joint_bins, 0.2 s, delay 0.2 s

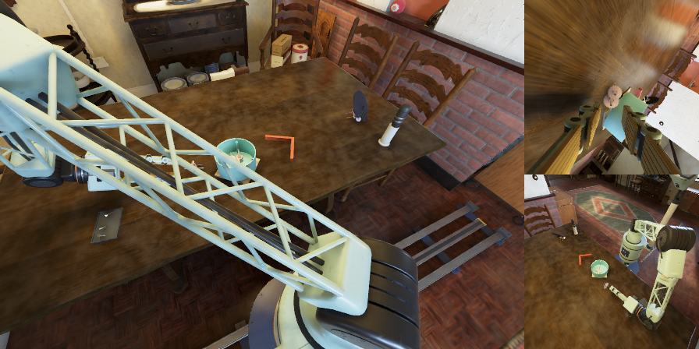R joints -44 59 89 -40 90 -137, 645 290 60, -3 -92 -40, 42 -38 83, 40. Torso joints 7. Base. Camera 49 180 670, 56 -25 -79, -41 -91 0

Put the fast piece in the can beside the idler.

128 128 128 128 128 128 58 128 128 128 128
